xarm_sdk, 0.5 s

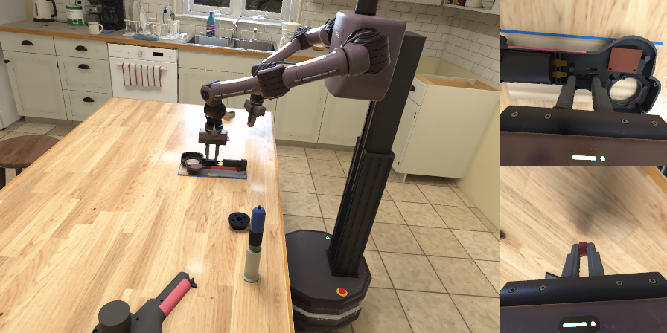R 403 -375 54, 14 -15 -98, -67 72 -20, 11. L 555 45 55, 2 1 -100, 100 5 2, 24. Base. Camera 431 1301 725, -2 -88 -48, -100 -2 9
right.set_servo_cartesian([403.4, -374.6, 53.9, -168.5, 0.0, -136.9])
right.set_gripper_position(83)
left.set_servo_cartesian([554.7, 44.6, 55.3, 178.9, -0.6, 92.8])
left.set_gripper_position(186)
base.move(0.0, 0.0, 0.0)

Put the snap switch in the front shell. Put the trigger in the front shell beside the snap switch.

right.set_servo_cartesian([403.7, -373.4, 54.4, -168.7, 0.2, -136.9])
right.set_gripper_position(54)
left.set_servo_cartesian([555.1, 45.2, 56.4, 178.9, -0.6, 92.7])
left.set_gripper_position(302)
base.move(0.0, 0.1, 0.0)
